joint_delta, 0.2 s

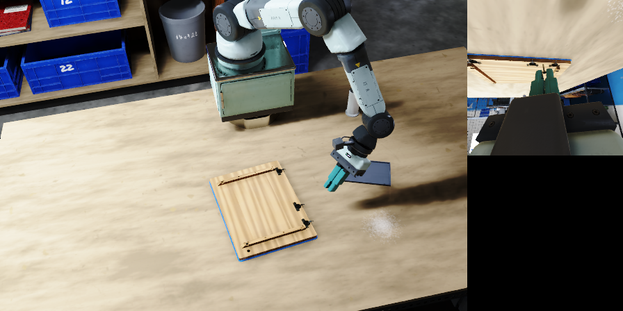R joints -30 60 6 92 -53 54 -41, 476 129 89, 19 -58 -80, 91 41 -8, 6. Camera 1352 -247 1173, -70 9 -71, 18 98 -6

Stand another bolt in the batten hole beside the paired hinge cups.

R446567419442458575570494
